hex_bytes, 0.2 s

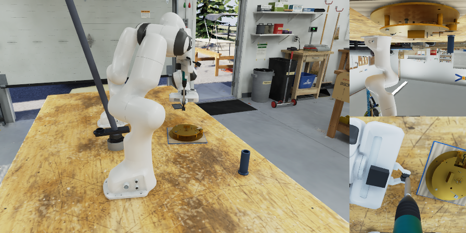R 64 326 1529, 3 100 1, 31 0 -95, 29. L 62 508 1539, -3 23 -97, 100 0 -3, 3. Camera 654, 0 37 93, 100 0 0

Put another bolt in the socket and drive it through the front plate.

7FE80B823800800800FD0800800800800800800FFF
